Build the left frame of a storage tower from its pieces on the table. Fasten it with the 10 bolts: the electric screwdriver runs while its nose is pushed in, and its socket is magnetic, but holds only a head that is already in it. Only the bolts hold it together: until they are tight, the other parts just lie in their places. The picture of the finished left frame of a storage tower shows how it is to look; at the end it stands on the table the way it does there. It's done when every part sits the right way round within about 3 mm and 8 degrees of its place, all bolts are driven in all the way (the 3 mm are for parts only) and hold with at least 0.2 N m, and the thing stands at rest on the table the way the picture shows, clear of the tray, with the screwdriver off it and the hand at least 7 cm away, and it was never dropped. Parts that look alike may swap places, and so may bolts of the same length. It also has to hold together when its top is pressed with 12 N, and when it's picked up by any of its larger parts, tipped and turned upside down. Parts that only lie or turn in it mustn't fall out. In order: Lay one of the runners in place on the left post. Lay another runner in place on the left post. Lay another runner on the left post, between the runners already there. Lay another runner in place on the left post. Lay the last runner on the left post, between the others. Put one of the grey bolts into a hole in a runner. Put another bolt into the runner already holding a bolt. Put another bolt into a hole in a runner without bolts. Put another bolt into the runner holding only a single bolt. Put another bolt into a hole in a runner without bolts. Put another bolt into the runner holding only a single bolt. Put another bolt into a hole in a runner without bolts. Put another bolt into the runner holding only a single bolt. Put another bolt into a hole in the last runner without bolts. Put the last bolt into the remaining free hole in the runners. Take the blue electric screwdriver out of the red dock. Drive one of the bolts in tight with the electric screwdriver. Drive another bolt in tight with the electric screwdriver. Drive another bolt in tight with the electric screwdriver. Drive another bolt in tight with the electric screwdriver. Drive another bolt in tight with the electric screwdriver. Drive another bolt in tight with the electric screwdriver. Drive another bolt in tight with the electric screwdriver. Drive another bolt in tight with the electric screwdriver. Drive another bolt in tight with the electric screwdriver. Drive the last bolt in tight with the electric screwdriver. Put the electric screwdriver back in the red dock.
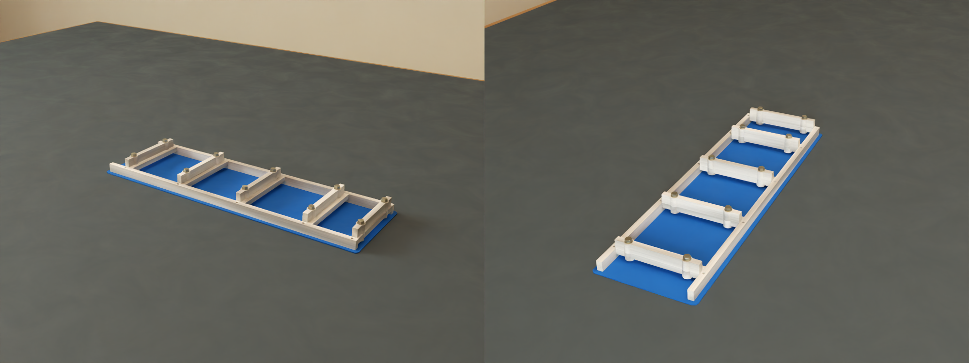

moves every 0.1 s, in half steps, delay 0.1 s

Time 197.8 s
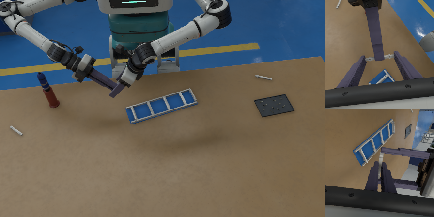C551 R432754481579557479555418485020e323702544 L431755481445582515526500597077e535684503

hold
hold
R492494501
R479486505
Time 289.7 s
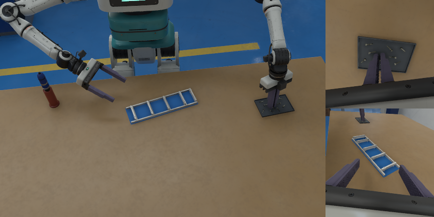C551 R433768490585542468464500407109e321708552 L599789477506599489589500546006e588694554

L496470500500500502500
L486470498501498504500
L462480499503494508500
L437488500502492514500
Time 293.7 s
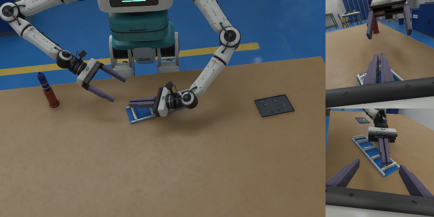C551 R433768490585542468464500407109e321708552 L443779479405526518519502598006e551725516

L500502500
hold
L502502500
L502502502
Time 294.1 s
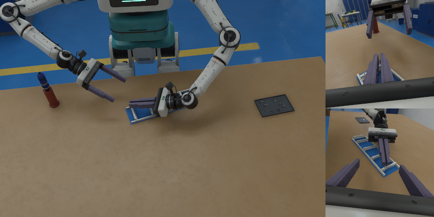C551 R433768490585542468464500407109e321708552 L443779479405526518519502598006e551725516

L500502502
L498502500
hold
L498500498
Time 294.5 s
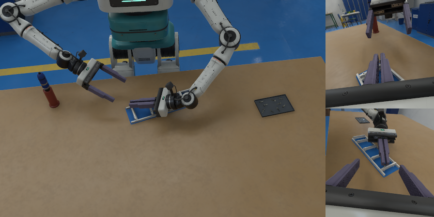C551 R433768490585542468464500407109e321708552 L443780480405526518519502598006e551726516

L498500500
hold
hold
L502502500
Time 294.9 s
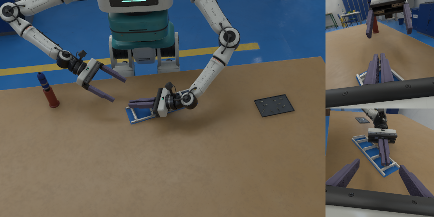C551 R433768490585542468464500407109e321708552 L443780480405526518519502598006e551726516

hold
hold
hold
hold
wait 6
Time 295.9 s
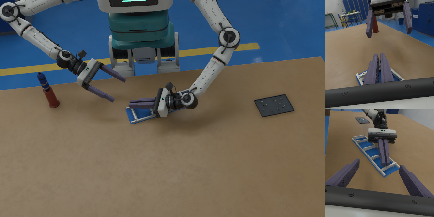C551 R433768490585542468464500407109e321708552 L443780480405526518519502598006e551726516

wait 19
L500502500
hold
L500504500
L500504498
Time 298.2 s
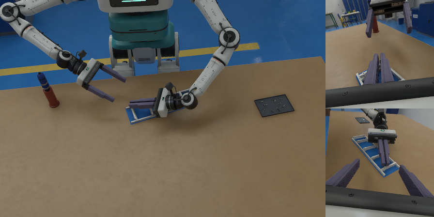C551 R433768490585542468464500407109e321708552 L443780480405526518519502598006e551726516

L500506498
L498506500
L500504500
L500504498
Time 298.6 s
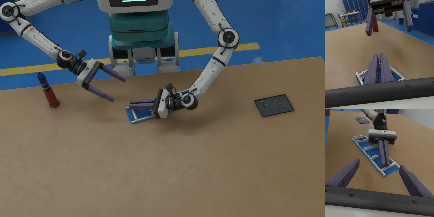C551 R433768490585542468464500407109e321708552 L443781479405526518519502598006e550727516

L502502500e499496496
L502502502
L500502502
L498502502
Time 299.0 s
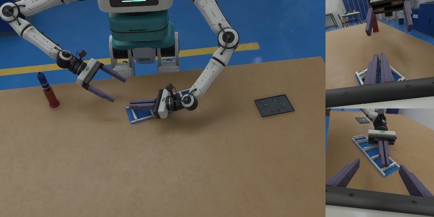C551 R433768490585542468464500407109e321708552 L443782479405526518519502598006e550726516

hold
L498500500
hold
L500502500
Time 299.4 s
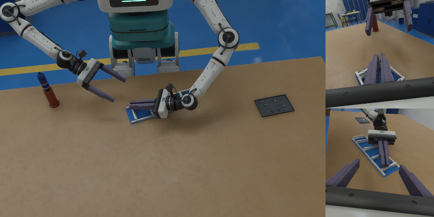C551 R433768490585542468464500407109e321708552 L443782480405526518519502598006e550726516

hold
hold
hold
hold
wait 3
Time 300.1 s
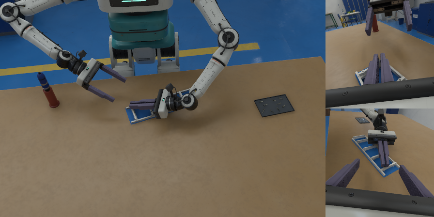C551 R433768490585542468464500407109e321708552 L443782480405526518519502598006e550726516

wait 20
L500502500500500500514
L500502500500500500508
hold
hold
hold
hold
hold
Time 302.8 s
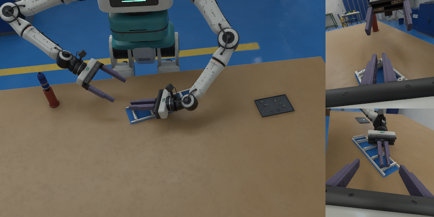C551 R433768490585542468464500407109e321708552 L443782480405526518519502598014e550727516

hold
hold
hold
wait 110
L502492498
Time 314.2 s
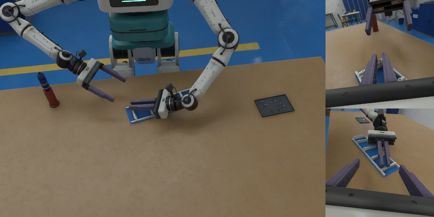C551 R433768490585542468464500407109e321708552 L443782480405526518519502598014e550727516

L506482499
L512472498
L520468499500500498500
L532476498499500494500
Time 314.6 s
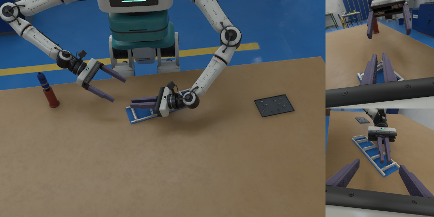C551 R433768490585542468464500407109e321708552 L445778479405526518519502598014e552724516

L547490496495502489500
L571500495490502485500
L591504495487502478500e548448518
L603506495485502474500
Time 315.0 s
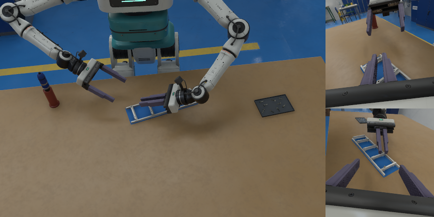C551 R433768490585542468464500407109e321708552 L458776478408536517520505598014e560718518

L607506495485504472500
L609508498487506472500
L609508500487506472500
L607508499485506472500e532456530
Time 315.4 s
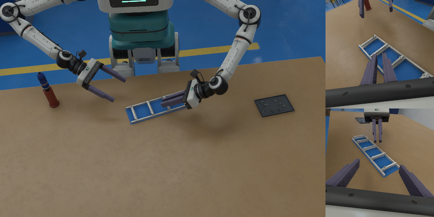C551 R433768490585542468464500407109e321708552 L482777477418556514524512596014e570706524

L605508499487506472500
L605508495487506472500
L608508493488506470500
L608508493488508470500e517472524
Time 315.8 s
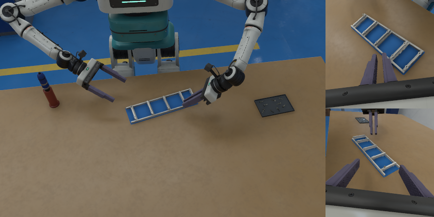C551 R433768490585542468464500407109e320708552 L506779476432573509531516594014e577699531

L605506495488508470500
L609508498490508470500
L613508498490508470500
L611508496490508470500e510484519
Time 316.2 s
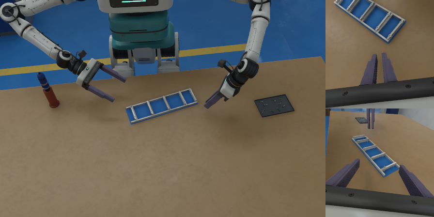C551 R433768490585542468464500407109e321708552 L530780475451587505540517590014e581694537

L608506493492508471500
L604504493492508471500
L601502499492508471500
L601502501492508471500
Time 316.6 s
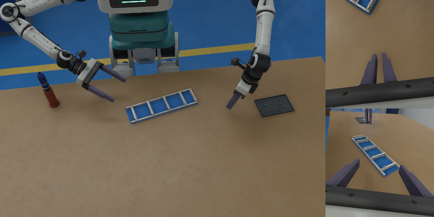C551 R433768490585542468464500407109e320708552 L557781473473596500550514586014e584691543

L603504499492510469500e506490515
L603504497494510469500
L601504495494508471500
L595504498493508473500
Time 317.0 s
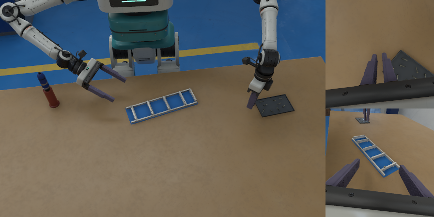C551 R433768490585542468464500407109e321708552 L577782473492600496557507582014e585690545

L587504501495506475500
L564510500496504481500
L540520499498504488500
L520524501
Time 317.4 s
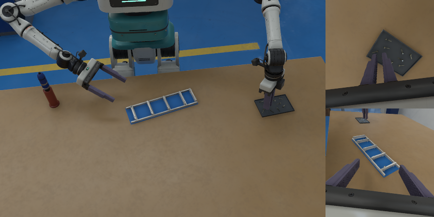C551 R433768490585542468464500407109e321708552 L594784472508599493561501579014e586691547

L506522501500500498500
L500518500
L500514500
L500508500
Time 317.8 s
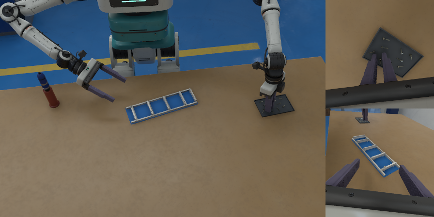C551 R433768490585542468464500407109e321708552 L595788472509599493562500579014e585692546

L500504500
hold
L502502500
hold
L500502498
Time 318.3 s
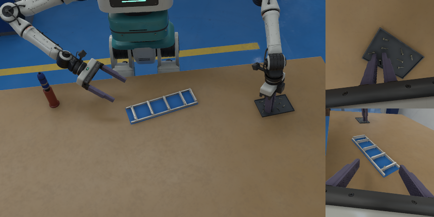C551 R433768490585542468464500407109e321708552 L595789472509599493562500579014e585692546

hold
hold
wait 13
L502500500500500500486
hold
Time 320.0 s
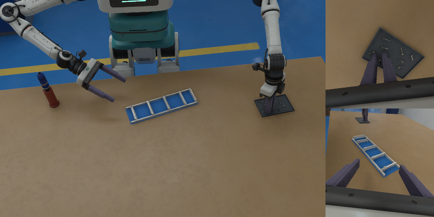C551 R433768490585542468464500407109e321708552 L596789472509599493562500579014e585692546

L500500500
hold
hold
hold
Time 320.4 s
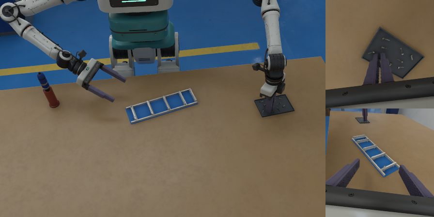C551 R433768490585542468464500407109e321708552 L596789472509599493562500579006e585692546

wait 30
L500494500
L498486502
L496476501
L492470499
L476472497501498506500
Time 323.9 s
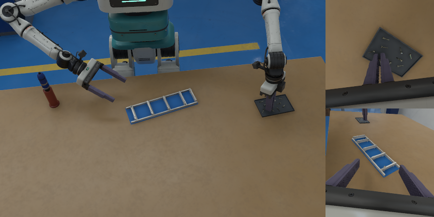C551 R433768490585542468464500407109e321708552 L595786472509599492562500579006e585692547

L454484498502496512500
L430492495504494519500
L410492495507492525500
L398490493506490529500
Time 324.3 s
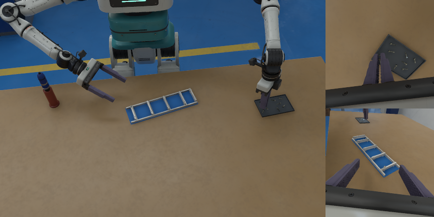C551 R433768490585542468464500407109e321708552 L586782472501600494559504581006e585691547

L398494497506490529500
L396494497508490529500
L394492495508492529500
L396490495508492529500
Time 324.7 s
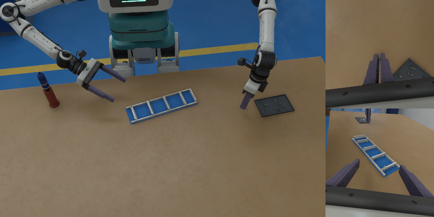C551 R433768490585542468464500407109e321708552 L563781471480598499551511585006e583692542

L398488497510490530500e489502476
L398488497510490530500
L394492495510492530500
L394494493510492530500
